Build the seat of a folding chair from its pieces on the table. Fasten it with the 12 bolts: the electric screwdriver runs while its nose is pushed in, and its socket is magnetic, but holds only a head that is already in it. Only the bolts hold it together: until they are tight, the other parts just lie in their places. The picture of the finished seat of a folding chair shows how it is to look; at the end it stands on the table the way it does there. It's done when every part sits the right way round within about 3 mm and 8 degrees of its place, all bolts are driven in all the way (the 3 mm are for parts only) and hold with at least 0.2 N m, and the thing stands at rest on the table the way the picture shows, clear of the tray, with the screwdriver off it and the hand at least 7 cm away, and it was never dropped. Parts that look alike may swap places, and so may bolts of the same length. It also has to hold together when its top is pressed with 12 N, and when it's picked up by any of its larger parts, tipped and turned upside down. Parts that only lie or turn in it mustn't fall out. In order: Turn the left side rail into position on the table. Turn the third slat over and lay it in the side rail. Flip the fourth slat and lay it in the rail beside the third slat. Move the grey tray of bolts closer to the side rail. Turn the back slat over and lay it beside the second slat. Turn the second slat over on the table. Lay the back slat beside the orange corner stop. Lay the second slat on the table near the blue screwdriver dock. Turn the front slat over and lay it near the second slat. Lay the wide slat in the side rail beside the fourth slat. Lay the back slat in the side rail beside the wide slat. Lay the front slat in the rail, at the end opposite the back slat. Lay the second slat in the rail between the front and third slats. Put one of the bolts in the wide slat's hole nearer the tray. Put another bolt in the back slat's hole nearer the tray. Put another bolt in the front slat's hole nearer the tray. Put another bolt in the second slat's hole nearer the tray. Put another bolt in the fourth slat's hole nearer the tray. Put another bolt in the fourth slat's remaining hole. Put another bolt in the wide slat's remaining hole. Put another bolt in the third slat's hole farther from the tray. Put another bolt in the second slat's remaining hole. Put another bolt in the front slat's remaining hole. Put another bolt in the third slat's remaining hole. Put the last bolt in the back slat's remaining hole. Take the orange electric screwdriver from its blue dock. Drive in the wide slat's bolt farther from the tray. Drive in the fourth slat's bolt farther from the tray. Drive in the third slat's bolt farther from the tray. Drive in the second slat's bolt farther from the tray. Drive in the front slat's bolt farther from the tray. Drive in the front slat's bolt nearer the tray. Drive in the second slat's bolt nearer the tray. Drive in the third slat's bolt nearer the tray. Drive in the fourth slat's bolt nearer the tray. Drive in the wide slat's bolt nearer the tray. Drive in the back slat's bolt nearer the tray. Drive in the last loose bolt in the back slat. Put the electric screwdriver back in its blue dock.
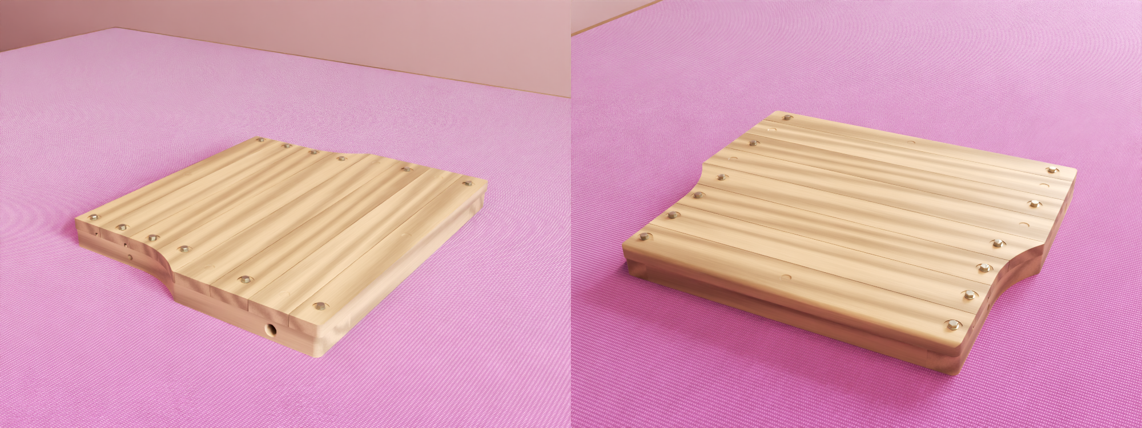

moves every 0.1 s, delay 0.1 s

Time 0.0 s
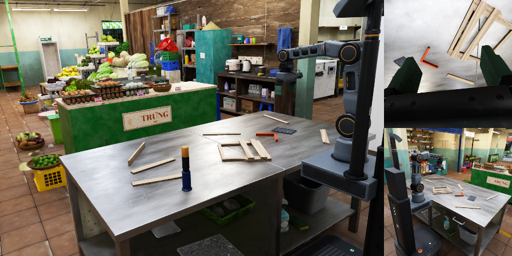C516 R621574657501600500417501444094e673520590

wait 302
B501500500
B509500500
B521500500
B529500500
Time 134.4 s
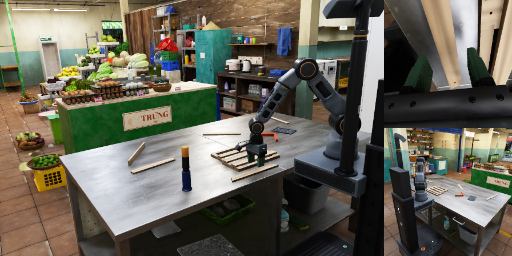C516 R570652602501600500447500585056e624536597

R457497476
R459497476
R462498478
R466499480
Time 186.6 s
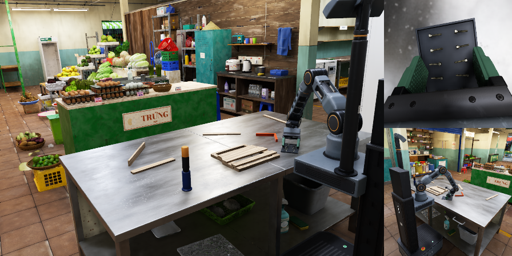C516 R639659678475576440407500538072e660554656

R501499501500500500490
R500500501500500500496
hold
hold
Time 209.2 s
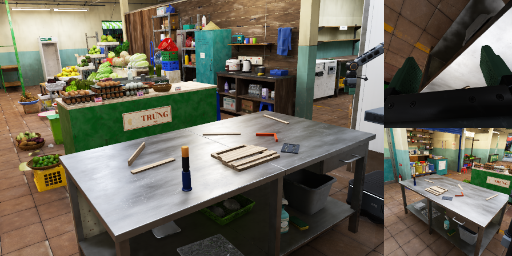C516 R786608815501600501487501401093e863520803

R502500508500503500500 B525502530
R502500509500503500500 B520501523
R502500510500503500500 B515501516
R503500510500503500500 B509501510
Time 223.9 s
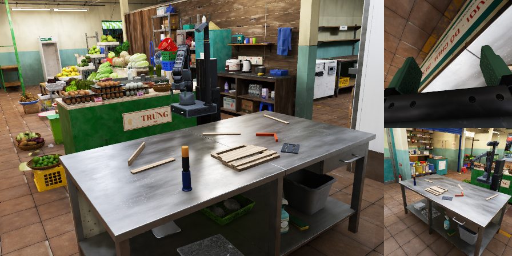C516 R465608847499600501599501485093e478520922

B544500509
R499500501500501500500 B533500508
R499500501 B522500507
R499500501500501500500
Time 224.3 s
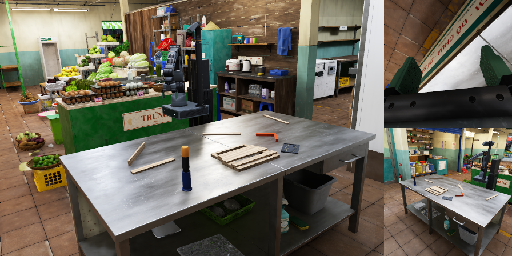C516 R450608836499600501599501487093e462520911

R498499501 B502500503
R500499501 B500500506
R502500499 B501500514
R506500498500498500500 B501500522
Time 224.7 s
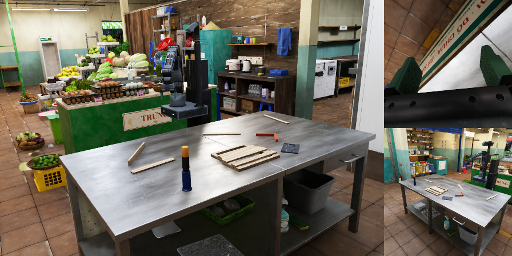C516 R449608834499600501599501487093e460520909

R510500498500497500500 B502500529
R510500498500497500500 B503500535
R510500498500497500500 B504500542
R510500498500497500500 B504500549
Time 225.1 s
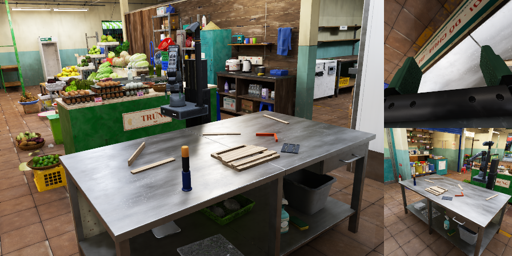C516 R460608831499600501600501499093e461520907

R510500499500497500500 B504501555
R509500500500497500500 B504501559
R508500501500497500500 B505501563
R508500501 B506501568
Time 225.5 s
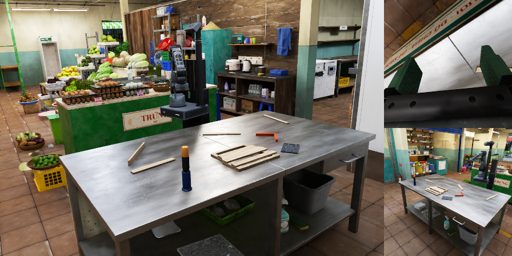C516 R478608830499600501598501519093e463520904

R507500500500498499500 B506501573
R507500501500498499500 B506501576
R506500502500498500500 B506501579
R505500502 B506501582
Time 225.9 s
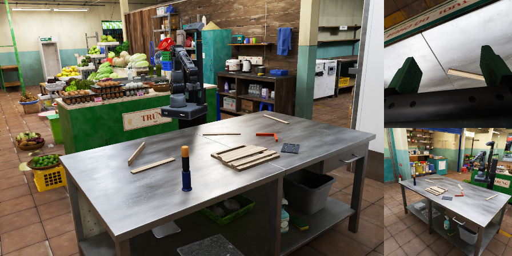C516 R500608832499600500590500543093e467520901

R504500502500499500500 B507501584
R503500502 B507501585
R501500501500499500500 B507501584
B507501585
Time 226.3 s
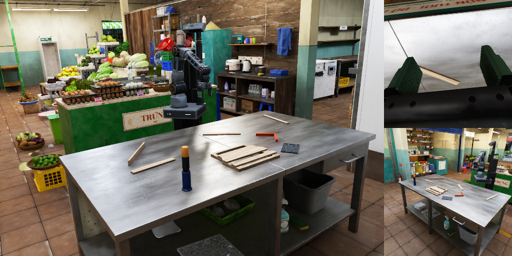C516 R522608841499600500576501565093e472520898

R501500500 B506501585
B506501585
R500499500 B506501583
R498499499 B507501581
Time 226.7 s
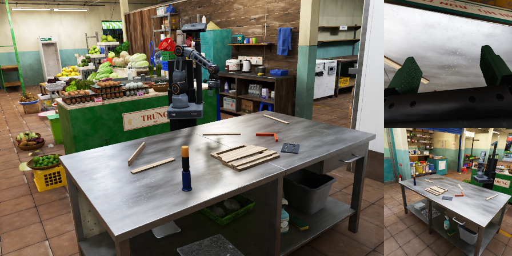C516 R540608855499600500556501583093e477520897

R498500498 B506501577
R498500497500501500500 B506501574
R498500496500502500500 B505501571
R497500495 B505501566
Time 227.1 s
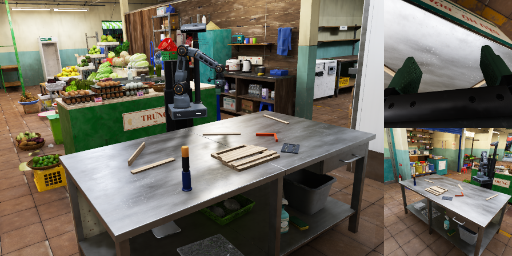C516 R553608870499600500536501593093e482520897

R497500495500502499500 B505501561
R497500494500502500500 B504501557
R497500493500502500500 B504501552
R498500493500502500500 B503501546
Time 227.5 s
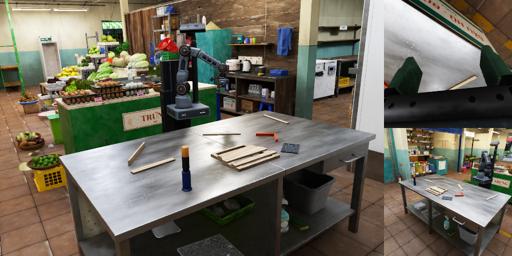C516 R560608882499600500520501598093e485520897

R498500492500503500500 B503501540
R497500492500503500500 B502501534
R497500491500503500500 B502501528
R497500490500503500500 B502501521
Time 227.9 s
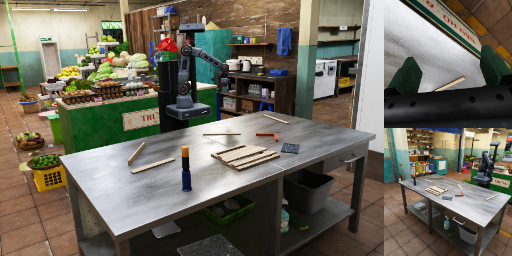C516 R563608889499600500512501599093e488520898

R498500490500503500500 B501501514
R498500490500503500500 B500501506
R497499491500503500500
R497500492
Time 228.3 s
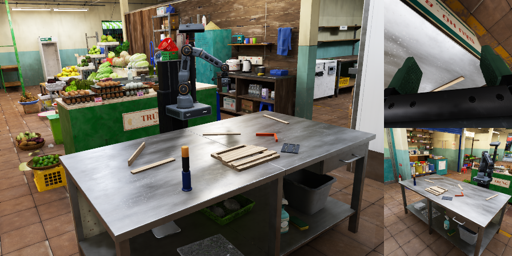C516 R563608888499600500512500599093e488520898

R498500494499501500500
R499500497499501500500
hold
hold
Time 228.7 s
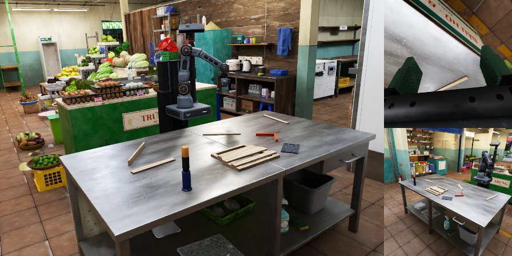C516 R563608886499600499514501599093e488520897

hold
hold
hold
hold
B500500500
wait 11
B505500500
B517500499
B532500497
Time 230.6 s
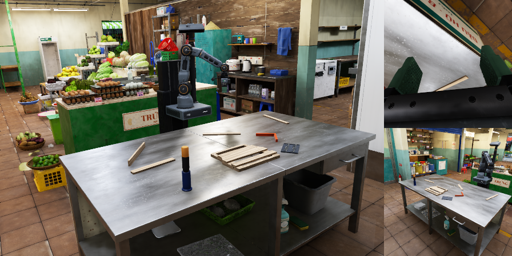C516 R563608886500600499514501599093e488520897

R500501495500501500500 B541499492
R499500494 B541499491
R498499497500501500500 B531499493
R499500501
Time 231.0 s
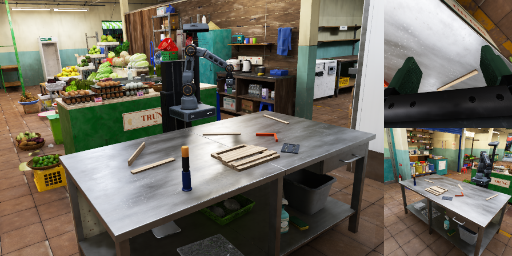C516 R572608870500600499515501599093e496520884

R499500503500500500500
R500499504500499500500
R502500503500498500500
R501500503
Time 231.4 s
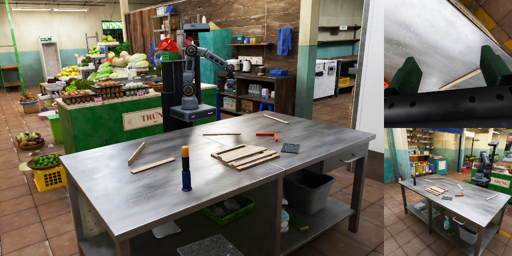C516 R573608868499600499516501599093e498520881

hold
hold
hold
R500500499
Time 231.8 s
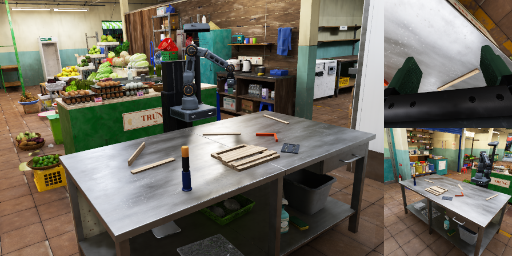C516 R573608869499600499514501599093e498520881

hold
R500500500 B500500500
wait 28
R502496500500501500460
R508489501500503500460
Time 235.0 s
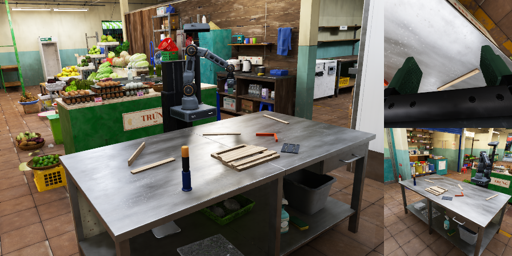C516 R573608869499600499514501599093e498520881

R519492503500507500460
R532508505500512500500
R542523506500515500460
R546529507500517500466
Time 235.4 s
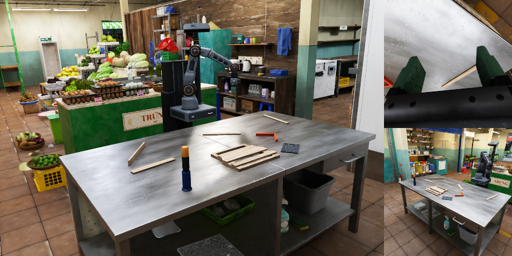C516 R583608871499600499527501596077e505521881

R546529508500517499500
R545529508500517499500
R545528508500517499500
R545528507500517499500
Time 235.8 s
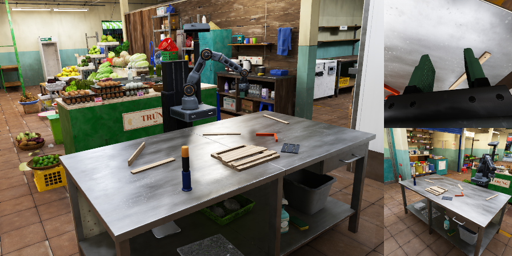C516 R603620875499600499551502586048e526529880

R544528506500517499500
R543527506500517499500
R543527506500517499500
R543527507500517499500
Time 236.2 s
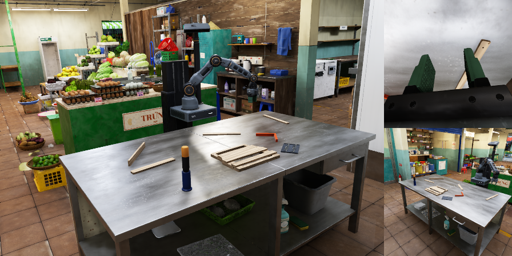C516 R622632878499600499571502570048e544542881

R544527506500517499500
R545527506500517499500
R541527505500515499500
R534525505500513499500
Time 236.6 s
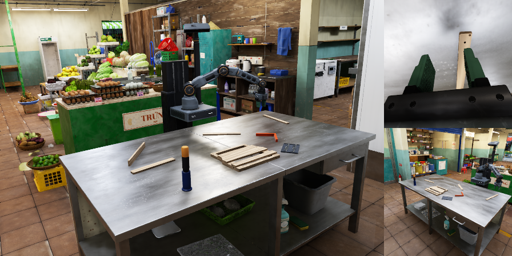C516 R641643881499600499586502551048e559563882

R524521505500510499500
R513518503
R505512501500502499500
R502506500
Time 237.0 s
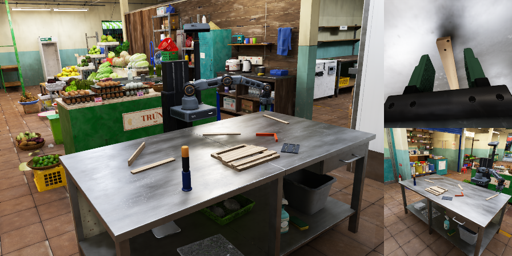C516 R649652883499600499592501540048e566584883

hold
hold
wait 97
R500500501500500500492
R497505504
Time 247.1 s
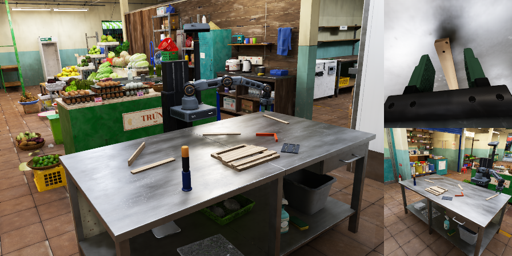C516 R650653883500600499592501540048e567585883

R493512508500499500500
R491518509
R491521509501499500500
R494516506501499500500
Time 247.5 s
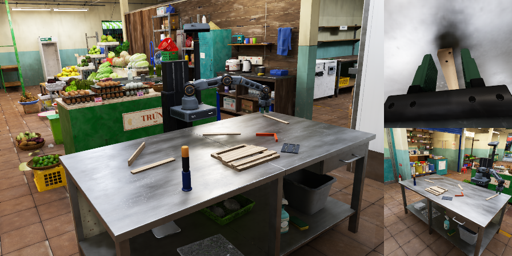C516 R647658886500600499591501540040e566583884

R498510503
R500505501
hold
hold
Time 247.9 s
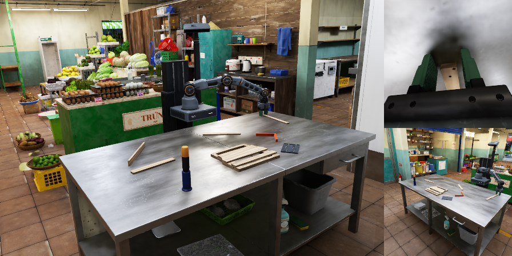C516 R646663888499600500591501541040e566583885

hold
hold
R500500499500500500460
hold
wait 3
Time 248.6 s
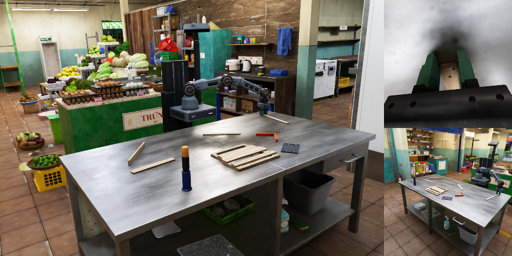C516 R646663888499600500591501541026e566583885

hold
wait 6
R499494501501500501500
R497482504503501501500
R493467506507503502500
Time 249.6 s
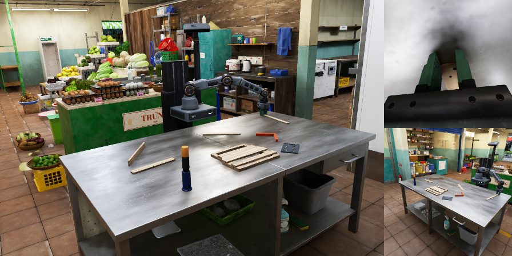C516 R645662888499600500591501541025e566583885

R487454508511505504500
R484448508514506506500
R484446506516507506500
R485446502518509506500
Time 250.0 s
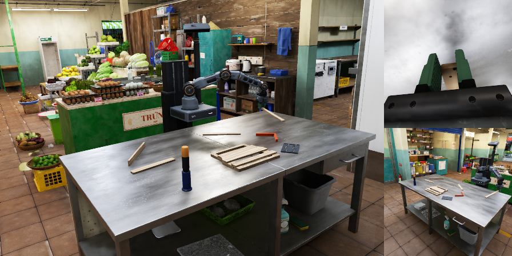C516 R641645891494599515594500535025e563570883

R486446497519511505500
R486447491518513504500
R485448482518516503500
R486451475518518502500
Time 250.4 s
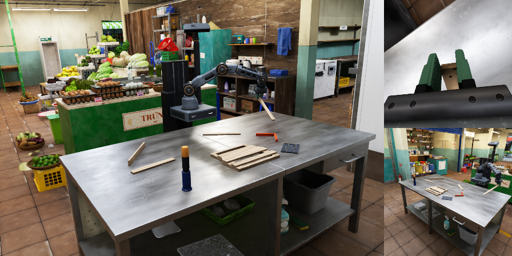C516 R634622890492590542598500519025e556558876

R489455469517519500500
R491460465516520499500
R490464461515521498500
R490469457514521497500
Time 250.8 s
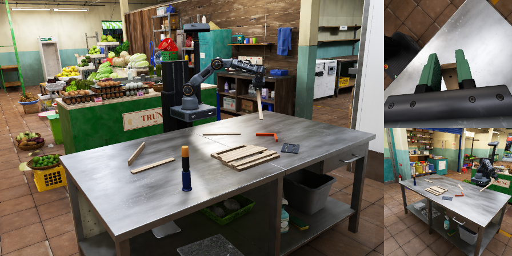C516 R630602878506576564600500491025e546547867

R491473455513521496500
R491476453512521496500
R489478451510520495500
R487480450509519494500
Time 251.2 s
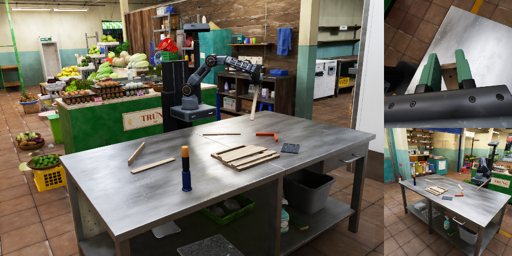C516 R626590858532561572592500460025e536540859

R486483449509519494500
R484485448508519494500
R482488449507519493500
R480490450506519493500
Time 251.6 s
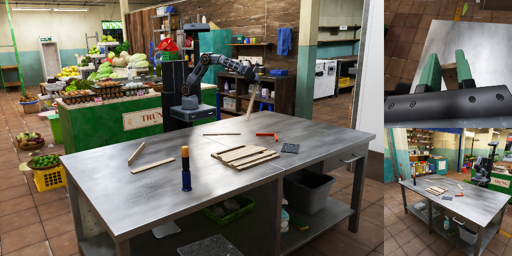C516 R620583836557547567576500435025e527536853

R479490451505518493500
R478491451505517493500
R476492450505517493500
R475494450504517493500
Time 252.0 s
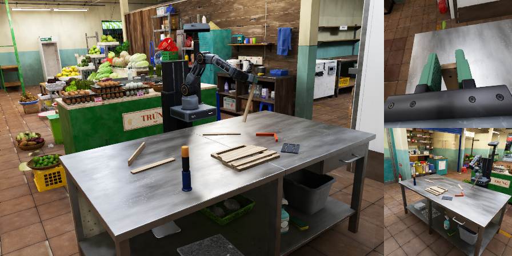C516 R612578814578534552556499417025e519534848

R473494451503517492500
R471495452502517492500
R468496453502516493500
R466498456502516493500
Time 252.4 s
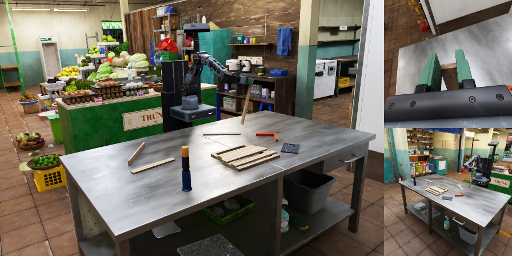C516 R601576793592522532533499406025e513534844

R464500458502516492500
R463500459501516492500
R464500458500515492500
R463501459500515492500
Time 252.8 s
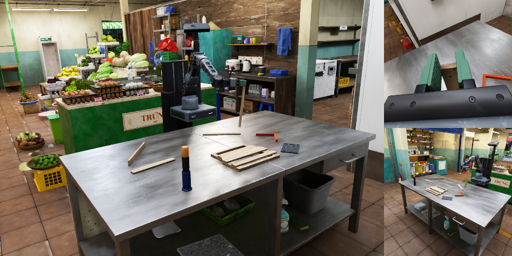C516 R586575774599510510510499401025e507535840

R459502460500515492500
R456503463499515492500
R455505464499515492500
R455506467498515492500
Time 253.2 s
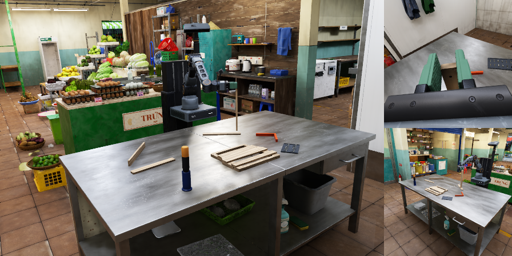C516 R568576756599498488488499401025e501537834

R454508469498515492500
R456510472497514492500
R459513476497512492500
R466514482497510492500
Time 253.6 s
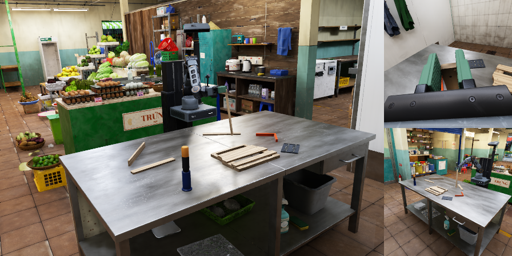C516 R549579742593486467466498406025e495541829

R477516489498507494500
R485514497
R485508505500501501500
R479506511502500505500
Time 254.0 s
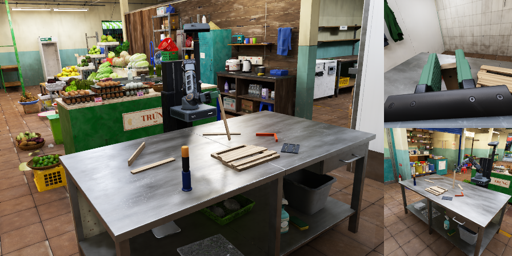C516 R538585736588477458457499410025e491545824

R471509516505500509500
R464515519507500513500
R458519522509500517500
R455523523510500520500
